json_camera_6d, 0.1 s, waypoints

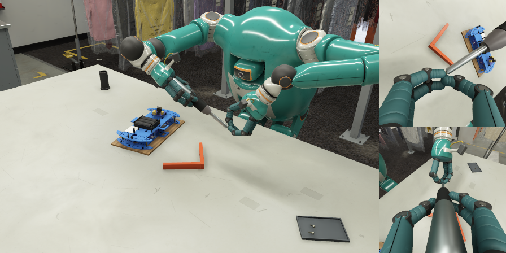R 7 -87 1073, 77 63 13, -18 41 -89, 21, tips 0 -19 145, 12 19 146, -12 19 146. L 127 9 1097, -59 63 50, -46 -78 43, 0, tips 0 5 129, 12 -4 130, -12 -3 130. Base. Camera 651, 0 -88 -48
{"right": {"position": [0.007, -0.087, 1.073], "rotation": [0.614, -0.664, -0.426, -0.178, 0.410, -0.895], "gripper": 0.021, "thumb": [0.000, -0.019, 0.145], "index": [0.012, 0.019, 0.146], "middle": [-0.012, 0.019, 0.146]}, "left": {"position": [0.127, 0.009, 1.097], "rotation": [-0.659, -0.025, -0.752, -0.461, -0.777, 0.429], "gripper": 0.000, "thumb": [0.000, 0.005, 0.129], "index": [0.012, -0.004, 0.130], "middle": [-0.012, -0.003, 0.130]}, "base": [0.000, 0.000, 0.000]}

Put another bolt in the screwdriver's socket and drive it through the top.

{"right": {"position": [0.007, -0.089, 1.074], "rotation": [0.614, -0.664, -0.426, -0.178, 0.409, -0.895], "gripper": 0.007, "thumb": [0.000, 0.007, 0.133], "index": [0.012, -0.003, 0.136], "middle": [-0.012, -0.001, 0.138]}, "left": {"position": [0.131, 0.012, 1.099], "rotation": [-0.659, -0.025, -0.752, -0.461, -0.777, 0.429], "gripper": 0.000, "thumb": [0.000, 0.004, 0.127], "index": [0.012, -0.002, 0.129], "middle": [-0.012, -0.001, 0.129]}, "base": [0.001, 0.000, 0.000]}
